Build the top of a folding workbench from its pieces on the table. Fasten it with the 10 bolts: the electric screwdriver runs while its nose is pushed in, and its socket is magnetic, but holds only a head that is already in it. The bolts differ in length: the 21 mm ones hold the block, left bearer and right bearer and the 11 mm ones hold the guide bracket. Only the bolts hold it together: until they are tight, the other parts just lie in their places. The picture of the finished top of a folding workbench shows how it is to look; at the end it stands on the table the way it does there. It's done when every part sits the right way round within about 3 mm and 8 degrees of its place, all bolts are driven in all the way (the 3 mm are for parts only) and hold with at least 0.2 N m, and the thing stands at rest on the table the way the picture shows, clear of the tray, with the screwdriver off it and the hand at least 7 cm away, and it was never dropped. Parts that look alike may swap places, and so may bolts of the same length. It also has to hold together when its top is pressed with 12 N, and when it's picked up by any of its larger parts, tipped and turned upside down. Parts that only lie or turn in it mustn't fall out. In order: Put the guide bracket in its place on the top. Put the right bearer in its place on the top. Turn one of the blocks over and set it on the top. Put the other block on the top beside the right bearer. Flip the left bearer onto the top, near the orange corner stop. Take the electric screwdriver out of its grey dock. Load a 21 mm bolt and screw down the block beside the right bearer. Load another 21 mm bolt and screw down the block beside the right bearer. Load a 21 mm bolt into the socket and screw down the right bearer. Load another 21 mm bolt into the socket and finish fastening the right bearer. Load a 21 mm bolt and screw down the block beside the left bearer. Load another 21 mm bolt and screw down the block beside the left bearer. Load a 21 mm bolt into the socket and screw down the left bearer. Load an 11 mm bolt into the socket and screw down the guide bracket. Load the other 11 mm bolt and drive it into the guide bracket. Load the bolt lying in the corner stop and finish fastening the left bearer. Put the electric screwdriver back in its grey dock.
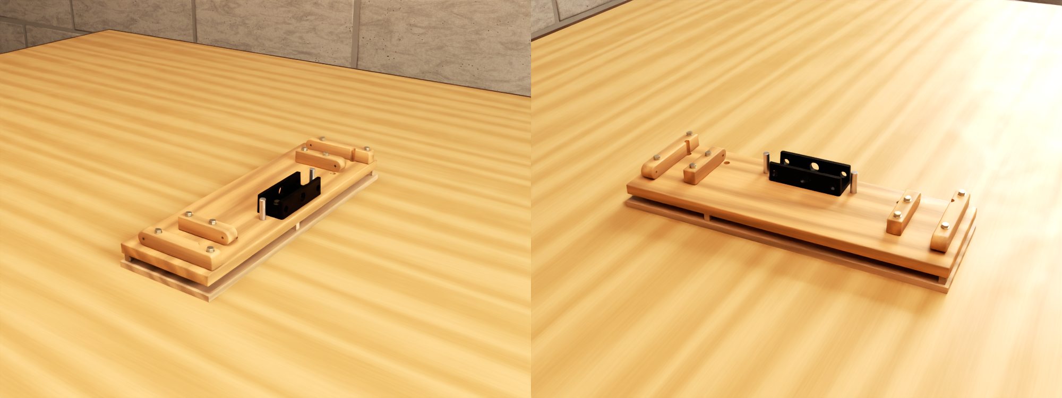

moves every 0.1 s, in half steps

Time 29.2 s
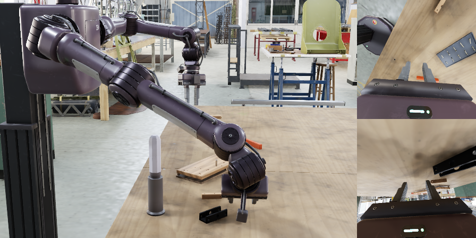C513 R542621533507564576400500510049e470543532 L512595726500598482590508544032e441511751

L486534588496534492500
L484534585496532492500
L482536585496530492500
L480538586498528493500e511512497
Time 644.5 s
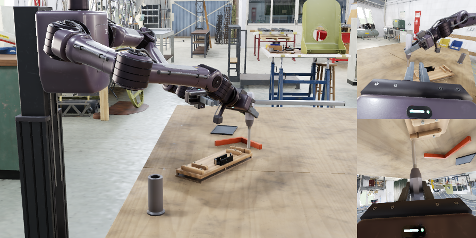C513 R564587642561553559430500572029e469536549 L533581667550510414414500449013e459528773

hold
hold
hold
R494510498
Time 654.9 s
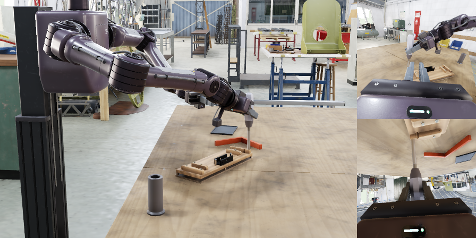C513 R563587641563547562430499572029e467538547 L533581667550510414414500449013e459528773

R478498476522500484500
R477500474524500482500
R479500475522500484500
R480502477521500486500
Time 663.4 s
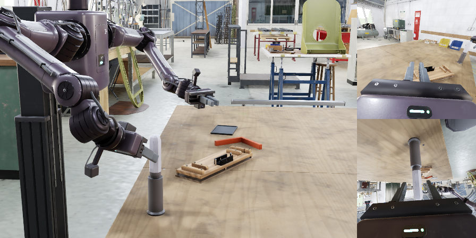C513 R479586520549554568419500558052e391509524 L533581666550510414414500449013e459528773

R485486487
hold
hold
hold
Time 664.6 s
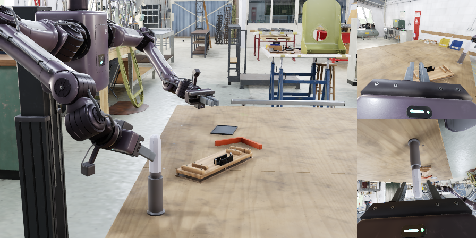C513 R478585519549554569419500558052e391508524 L533581666550510414414500449013e459528773

done
